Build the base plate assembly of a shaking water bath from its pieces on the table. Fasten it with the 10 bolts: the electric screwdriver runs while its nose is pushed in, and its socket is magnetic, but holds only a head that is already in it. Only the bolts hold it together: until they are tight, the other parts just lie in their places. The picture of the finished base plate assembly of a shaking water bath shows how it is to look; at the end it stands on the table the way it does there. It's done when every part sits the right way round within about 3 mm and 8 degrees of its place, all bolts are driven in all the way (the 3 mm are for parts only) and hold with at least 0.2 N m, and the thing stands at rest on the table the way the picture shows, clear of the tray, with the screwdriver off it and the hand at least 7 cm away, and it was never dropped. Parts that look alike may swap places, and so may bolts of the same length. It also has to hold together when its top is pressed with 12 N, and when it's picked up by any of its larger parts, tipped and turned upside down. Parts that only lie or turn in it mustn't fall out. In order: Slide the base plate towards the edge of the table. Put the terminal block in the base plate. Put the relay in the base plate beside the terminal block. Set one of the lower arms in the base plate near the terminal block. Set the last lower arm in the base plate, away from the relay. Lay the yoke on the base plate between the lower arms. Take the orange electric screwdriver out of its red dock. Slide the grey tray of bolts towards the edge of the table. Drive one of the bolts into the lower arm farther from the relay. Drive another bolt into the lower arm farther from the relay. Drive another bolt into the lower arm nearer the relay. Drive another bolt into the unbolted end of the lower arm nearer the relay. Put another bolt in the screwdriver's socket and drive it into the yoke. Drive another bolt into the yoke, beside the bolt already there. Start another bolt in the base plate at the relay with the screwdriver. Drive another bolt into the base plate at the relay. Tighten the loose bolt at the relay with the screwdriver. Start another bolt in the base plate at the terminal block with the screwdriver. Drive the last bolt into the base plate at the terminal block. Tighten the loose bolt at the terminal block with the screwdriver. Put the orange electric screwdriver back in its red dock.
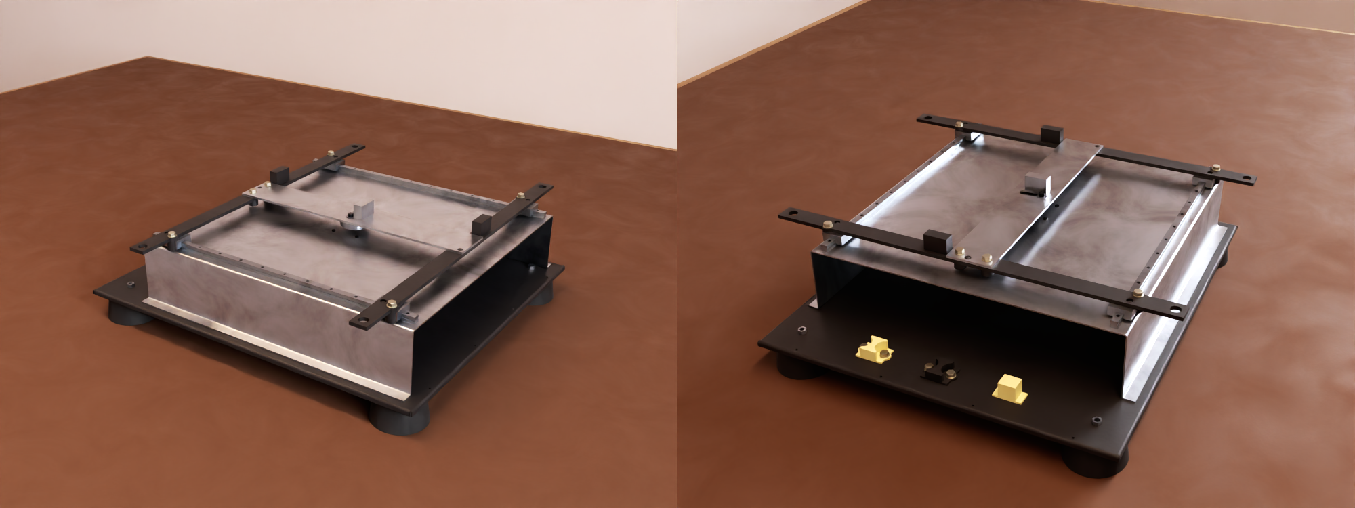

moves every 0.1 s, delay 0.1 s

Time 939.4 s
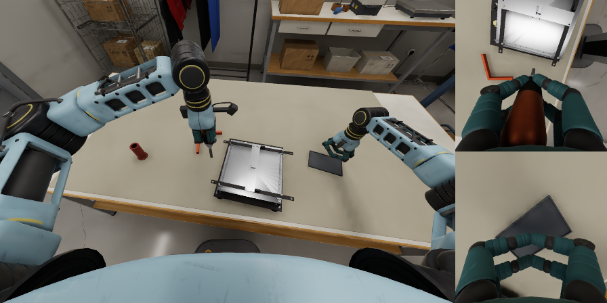C556 R619647341500600499552499415000t519495608i519505608m481505608r481495608e615575266 L484595324503600507499507400004t521510628i519490629m481498629r481508630e412559297 E500555

R501513498
R502521498
R502527498
R502529498
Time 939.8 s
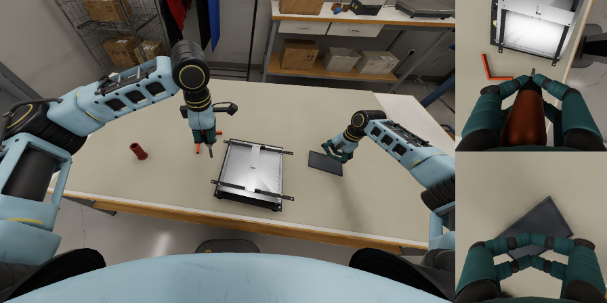C556 R619651341500600499552499415000t519495608i519505608m481505608r481495608e614576267 L484595324503600507499507400004t521510628i519490629m481498629r481508630e412559297 E500555

R501526498
R501520498
R500513499
R500507499
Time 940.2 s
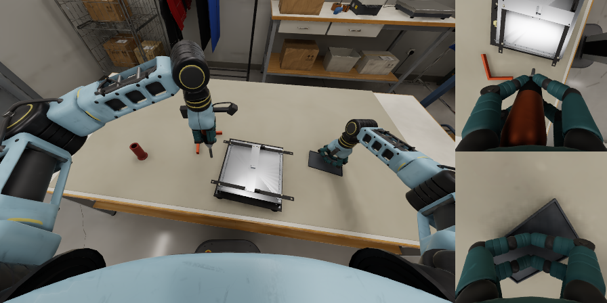C556 R620661341500600499552499415000t519495608i519505608m481504608r481495608e611580269 L484595324503600507499507400004t521510628i519490629m481498629r481508630e412559296 E500555

R499503499
hold
hold
hold
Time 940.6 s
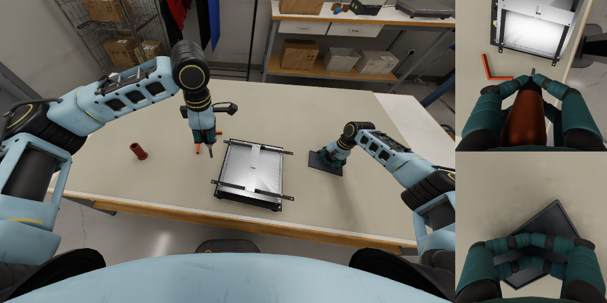C556 R620663341500600499552499415000t519495608i519505608m481504608r481495608e610581269 L484595324503600507499507400004t521510628i519490629m481498629r481508630e412559297 E500555

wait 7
Rt500504496i500493493m500494494r500507493
R499498498501500500500t500496499i500502498m500503499r500498498
Rt500489501i500510500m500511501r500490500
Rt500489501i500511501m500512502r500488501
R499497499r500490502
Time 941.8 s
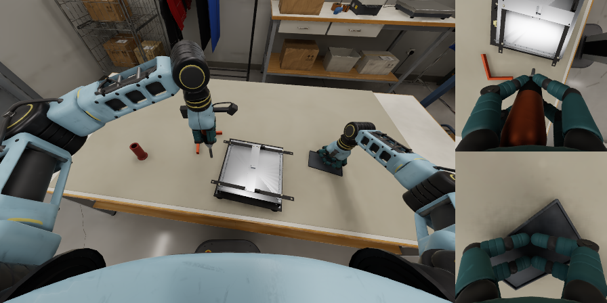C556 R620663340500600500552500415005t519488608i519510608m481510608r481490607e610581269 L484595324503600507499507400004t521510628i519490629m481498629r481508630e412559296 E500555

R499495499i500505501
R499491499
R500487499
R500483499
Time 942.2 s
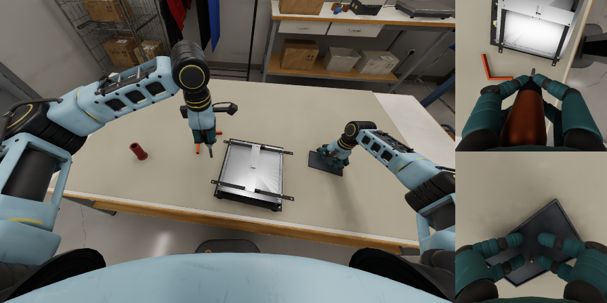C556 R620661340500600500552500415017t519483609i519517609m481517609r481483609e611581268 L484595324503600507499507400004t521510628i519490629m481498629r481508630e412559296 E500555

R499481500
R499481500
R499483500
R500488500
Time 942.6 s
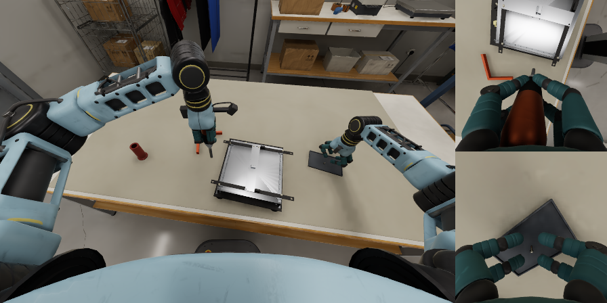C556 R620655341500600500552500415018t519483609i519517609m481517609r481483609e613578267 L484595324503600507499507400004t521510628i519490629m481498629r481508630e412559297 E500555

R499493499
hold
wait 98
R499497499 L498499499
R499493499 L495499499
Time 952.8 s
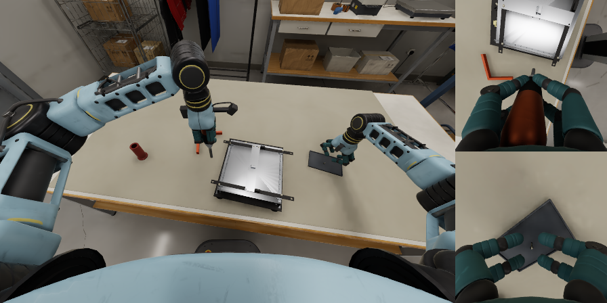C556 R620653341500600500552500415018t519483609i519517609m481517609r481483609e613577267 L484595324503600507499507400004t521510628i519490629m481498629r481508630e412559297 E500555

R500485499 L492498499
R500474498 L489498499
R500462498t500505500i500495500m500495500r500505500 L487498499
R499453498500499500500 L487498499
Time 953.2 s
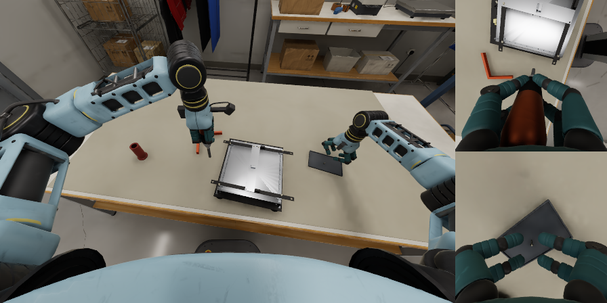C556 R621647341500600500552500415017t519483609i519517609m481517609r481483609e615575265 L482595325503600507499507400004t521510628i519490629m481498629r481508630e410559295 E500555

R496450498500496500500t500501500i500499500m500499500r500501500e507482497 L490498499
R492453498500489500500t500502499i500496498m500495498r500504498
R486461500499481500500t500505497i500491495m500491495r500509495 L497499499
R480473501499471500500t500508494i500487491m500487491r500513491
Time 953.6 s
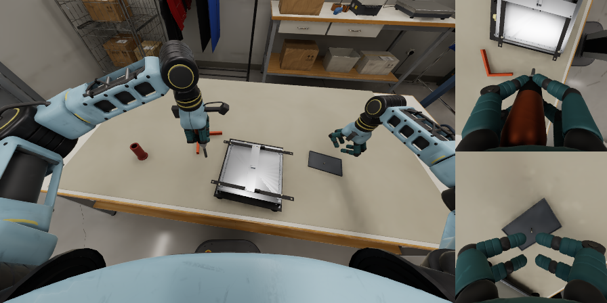C556 R620633341501600501556500417011t519486609i519513609m481513609r481486609e618570264 L479595325504600507499507400004t521510628i519490629m481498629r481508630e408560294 E500555

R474484502499463500500t500500502i500501502m500502502r500499502
R468493502500455500500t500497503i500506504m500506504
R465498502500450501500
R465500502500449501500
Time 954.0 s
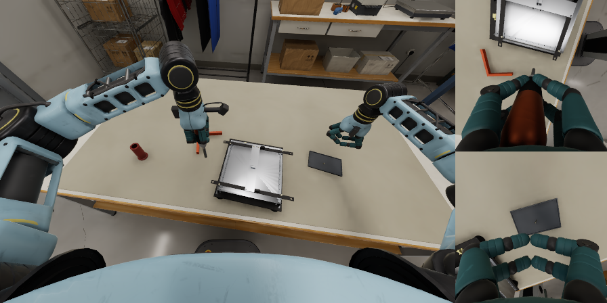C556 R612626342501600500584499447003t519490608i519508607m481509607r481491607e617569265 L479595325503600507499507400004t521510628i519490629m481498629r481508630e408560294 E500555

R465500503500449500500e493501512
R465499504500449500500
R464498504500448500500
R464498504500449500500
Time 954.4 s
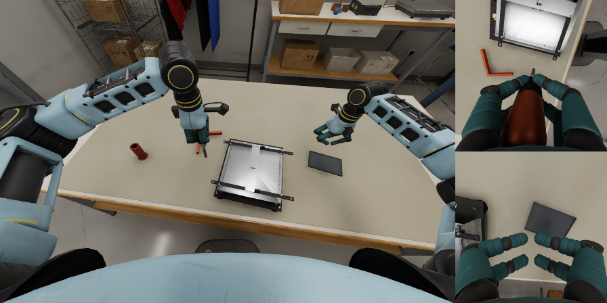C556 R600627343501600500600499506007t519488609i519512609m481512609r481488609e615569268 L479595325503600507499507400004t521510628i519490629m481498629r481508630e408560294 E500555

R464498504500449500500
R464498504500449500500
R464499504500448500500
R465498503500449500500
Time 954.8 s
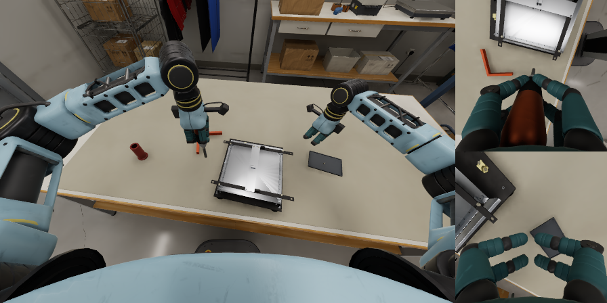C556 R587626345501600500578499563008t519488609i519512609m481512609r481488609e612571272 L479595325503600507499507400004t521510628i519490629m481498629r481508630e408559294 E500555

R465498503500449501500e487499516
R464498503500448501500
R464498503500448500500
R465498502500449500500
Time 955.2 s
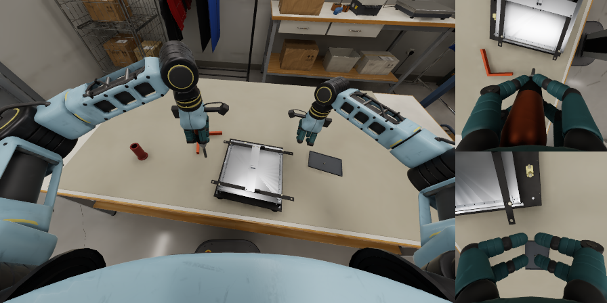C556 R575626347500600500526500597008t519488609i519512609m481512609r481488609e608571277 L479595325503600507499507400004t521510628i519490629m481498629r481508630e408559294 E500555

R467498502500453500500
R471499502500458500500
R476499501500466500500
R484500500500476500500
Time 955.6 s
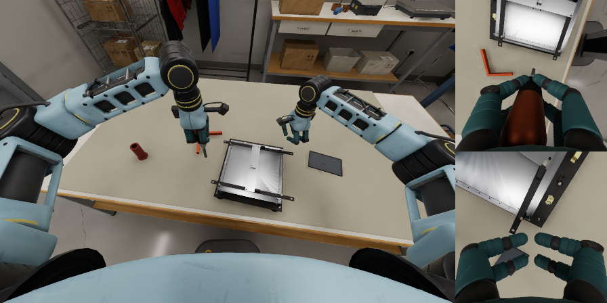C556 R564626348500600500468500595008t519488609i519512609m481512609r481488609e603571282 L479595325503600507499507400004t521510628i519490629m481498629r481508630e408559294 E500555

R490500500500485500500
hold
hold
hold
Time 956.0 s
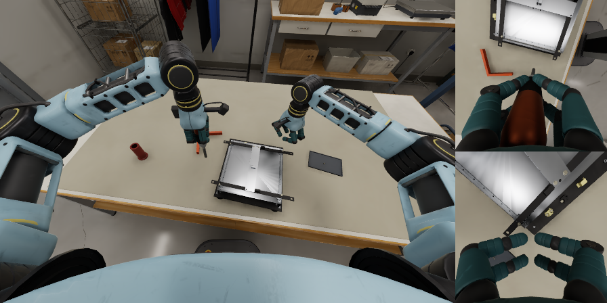C556 R560626348501600500447500585008t519488609i519512609m481512609r481488609e601572284 L479595325503600507499507400004t521510628i519490629m481498629r481508630e408559294 E500555

hold
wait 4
B499496500
B498486500
B496474500
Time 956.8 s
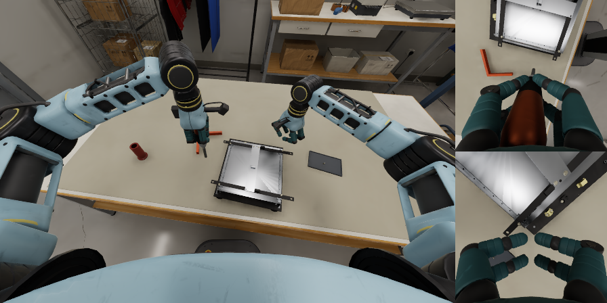C556 R560626348501600500447500585008t519488609i519512609m481512609r481488609e601572284 L479595325504600507499507400004t521510628i519490629m481498629r481508630e408559294 E500555

B495462499
B493452498
B492445499
B491441499
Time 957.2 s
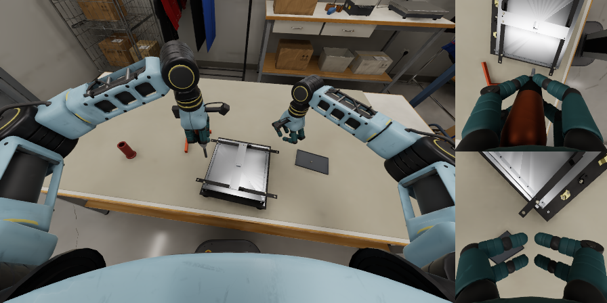C556 R560626348501600500447500585008t519488609i519512609m481512609r481488609e599572284 L480595325504600507499507400004t521510628i519490629m481498629r481508630e406559295 E500555

B491439499
B491440499
B492444499
B493451499
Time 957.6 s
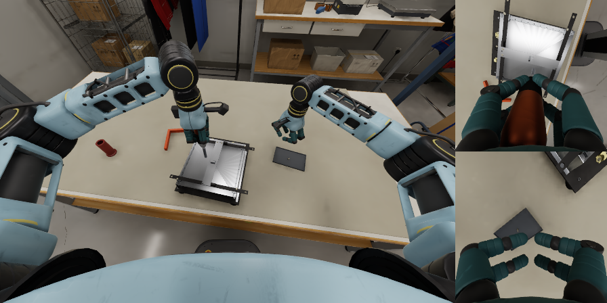C556 R559626349500600500447500585008t519488609i519512609m481512609r481488609e597572285 L479595325503600507499507400004t521510628i519490629m481498629r481508630e405560295 E500555

B494460499
B496471499
B498483500
hold
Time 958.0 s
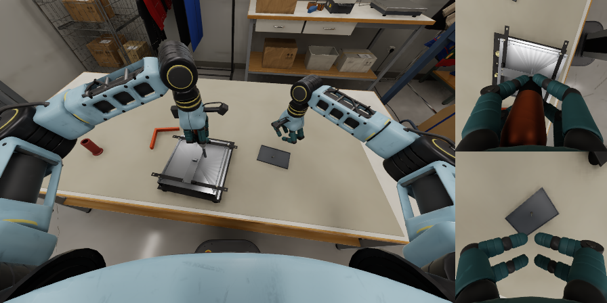C556 R559626349500600500447500585008t519488609i519512609m481512609r481488609e598572285 L478595325503600507499507400004t521510628i519490629m481498629r481508630e405560294 E500555

hold
hold
hold
hold
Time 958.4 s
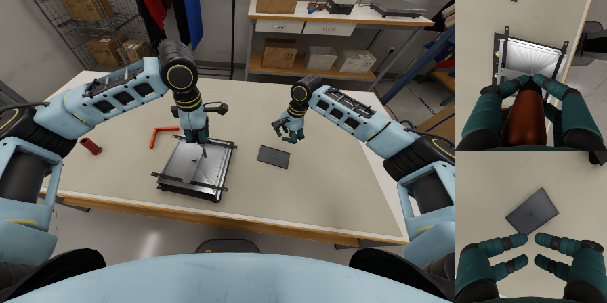C556 R560626348501600500447500585008t519488609i519512609m481512609r481488609e601572284 L479595325504600507499507400004t521510628i519490629m481498629r481508630e409560294 E500555

hold
hold
hold
hold
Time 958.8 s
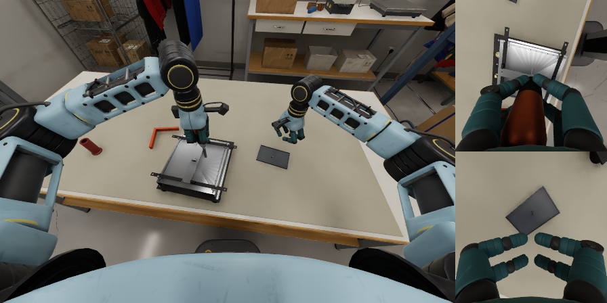C556 R560626349500600500447500585008t519488609i519512609m481512609r481488609e601572284 L479595325503600507499507400004t521510628i519490629m481498629r481508630e408559294 E500555

hold
hold
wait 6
R500501499
R500504498
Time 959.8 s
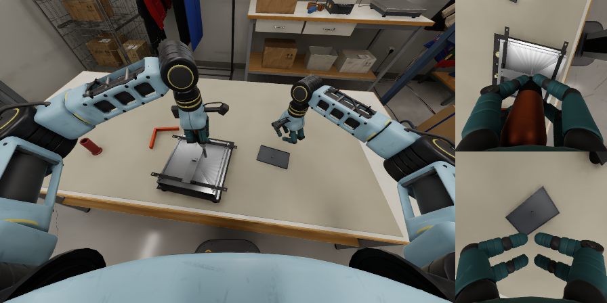C556 R560626349500600500447500585008t519488609i519512609m481512609r481488609e601572284 L479595325503600507499507400004t521510628i519490629m481498629r481508630e408559294 E500555

R499511498
R500520498
R500530499
R500538500
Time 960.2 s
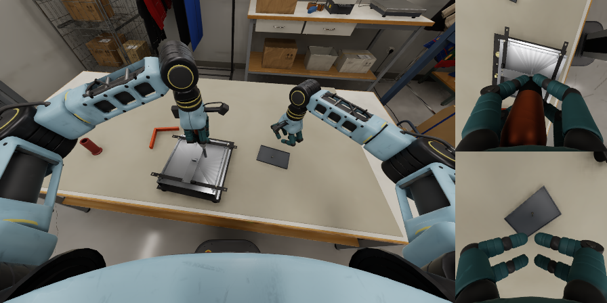C556 R560632348500600500447500585008t519488609i519512609m481512609r481488609e600574284 L479595325503600507499507400004t521510628i519490629m481498629r481508630e408559294 E500555

R499544500
R498547499
R498547499501499500500
R499542499
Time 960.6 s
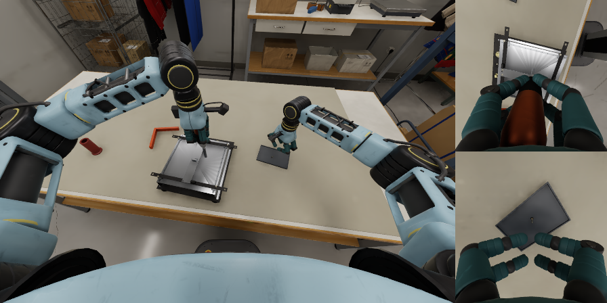C556 R559646349500600499447501585008t519488609i519512609m481512609r481488609e598578284 L479595325503600507499507400004t521510628i519490629m481498629r481508630e408559294 E500555

R500533499
R500522499
R500513499
R500506499
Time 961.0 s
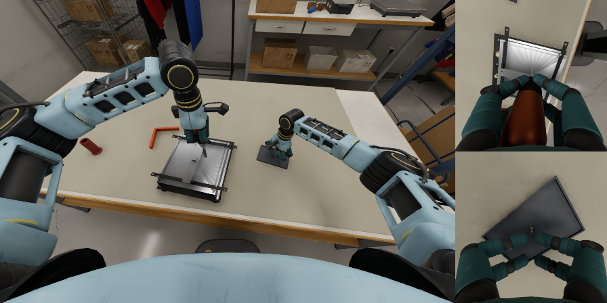C556 R559658349500600500446500584008t519488609i519512609m481512609r481488609e594584283 L479595325503600507499507400004t521510628i519490629m481498629r481508630e408559294 E500555

hold
hold
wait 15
R500501499
R501504499
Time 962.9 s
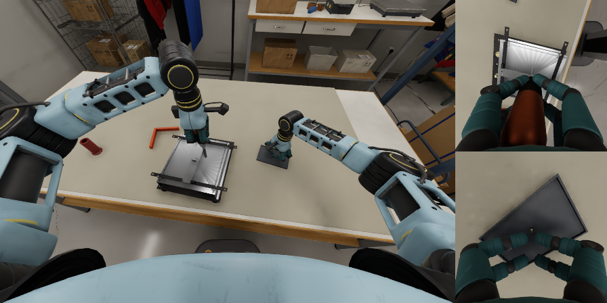C556 R559659349500600500447500585008t519488609i519512609m481512609r481488609e594584283 L479595325503600507499507400004t521510628i519490629m481498629r481508630e408559294 E500555

R501508499501501500500
R501510499501502499500
R501511499
R501510499
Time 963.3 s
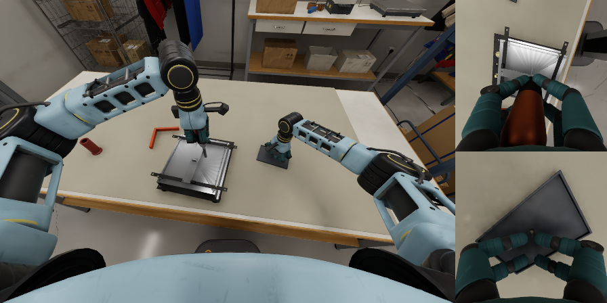C556 R560662349501600501448500585008t519488609i519512609m481512609r481488609e593585283 L479595325503600507499507400004t521510628i519490629m481498629r481508630e408559294 E500555

R501508499
R501506499
hold
R501506499t500501501i500499501m500498500r500502500
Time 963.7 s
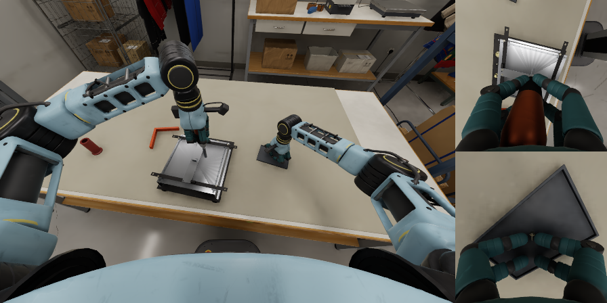C556 R560663349501600501448500585007t519489608i519512608m481512609r481489609e593586284 L479595325504600507499507400004t521510628i519490629m481498629r481508630e408560295 E500555

Rt500504501i500496501m500496501r500504501
Rm500496501r500504501
R501505499t500504501i500497501m500496501r500504501
R501504499t500503501i500497501m500496501r500504501
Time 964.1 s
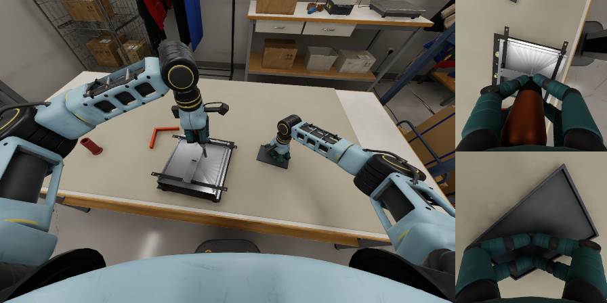C556 R560664350501600501448499585000t519492607i519508607m481508608r481492608e593586284 L479595325504600507499507400004t521510628i519490629m481498629r481508630e408560295 E500555

Rt500503502i500497502
Rt500501500i500498499m500497498r500503498
R501503498
Rt500501499i500497498m500496498r500504498
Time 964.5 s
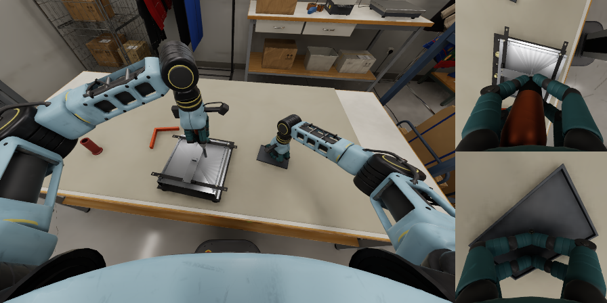C556 R560664350501600501448499585000t519495608i519506608m481506609r481494609e593586284 L479595325504600507499507400004t521510628i519490629m481498629r481508630e408560295 E500555

R501502498
Ri500497500
R501501498
R501501499
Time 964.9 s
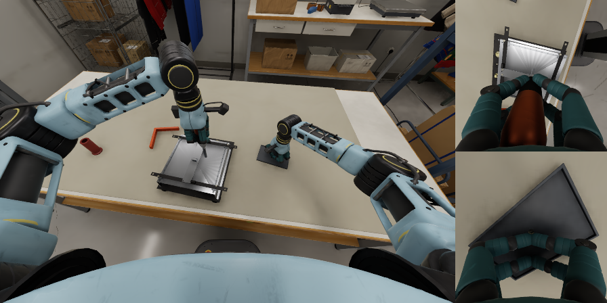C556 R560664350501600501448500585000t519495607i519506607m481506608r481494608e593586284 L479595325503600507499507400004t521510628i519490629m481498629r481508630e408560295 E500555

R501501499
R501500499
hold
R501499499
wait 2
Rt500502499i500497498m500495497r500505497
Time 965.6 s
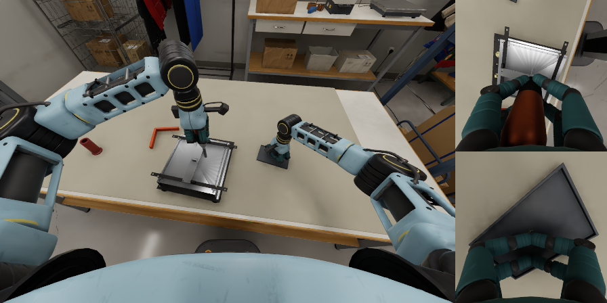C556 R560663349501600501448500585000t519495608i519505608m481506609r481494609e593586283 L479595325503600507499507400004t521510628i519490629m481498629r481508630e408560294 E500555

R500498498
Rt500503498i500496497m500494496r500506496
R500498499i500495496m500493495e499496503
Rt500504498r500507495
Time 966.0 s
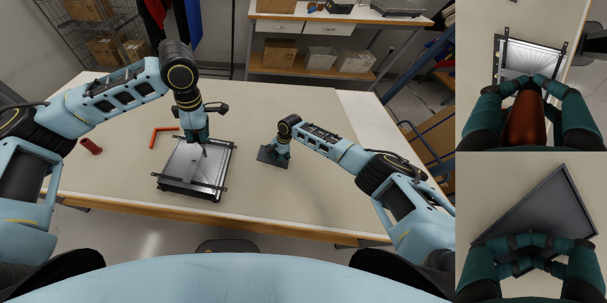C556 R560663349501600501448500585000t519495608i519505608m481506609r481494609e593586283 L479595325503600507499507400004t521510628i519490629m481498629r481508630e408559294 E500555

Rt500504497i500494495m500492494r500508494
Ri500493495
Rt500505496i500493494m500491493r500509493
Ri500492494
Ri500492493m500490492r500510492
Rt500506496i500491493
Rt500506495i500491492m500489491r500511491
Ri500490492
Ri500489491m500488490r500512490
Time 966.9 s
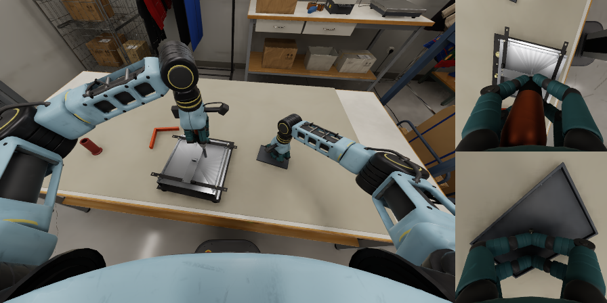C556 R560663349501600501448500585000t519496608i519505608m481505609r481495609e593585284 L479595325503600507499507400004t521510628i519490629m481498629r481508630e408560294 E500555

Rt500507495
R499497499t500507494i500489490m500487489r500513489
R499494499
R499490499i500490491m500488490r500511490
R500487499t500506495i500490492m500489491r500511491
R500485498
